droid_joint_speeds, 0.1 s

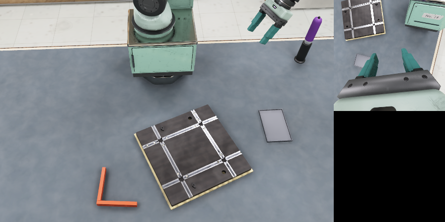R joints -76 33 9 102 -21 76 -19, 115 338 281, 22 -50 -84, -92 -40 0, 64. Camera 1001 -31 1071, -58 3 -81, 5 100 0

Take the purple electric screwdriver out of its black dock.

[-0.10, 0.30, 0.10, -0.77, 0.20, 0.27, 0.12, 0.32]
